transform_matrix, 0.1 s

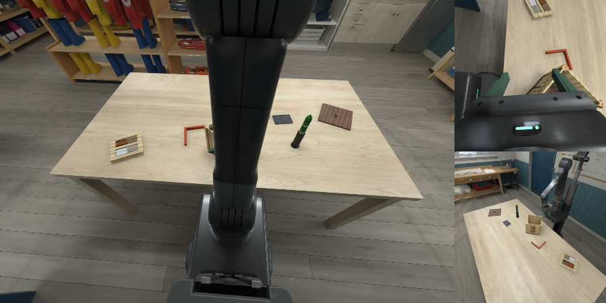R 335 93 234, 16 64 -75, 97 6 26, 92. Base. Camera -97 5 742, 59 4 -80, 7 -100 0
matrix: -0.209 0.965 0.158 0.335 0.762 0.059 0.645 0.093 0.613 0.255 -0.748 0.234; gripper: 0.092
base: 0.000 0.000 0.000

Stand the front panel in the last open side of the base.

matrix: -0.318 0.946 0.059 0.346 0.736 0.207 0.644 0.134 0.597 0.249 -0.763 0.233
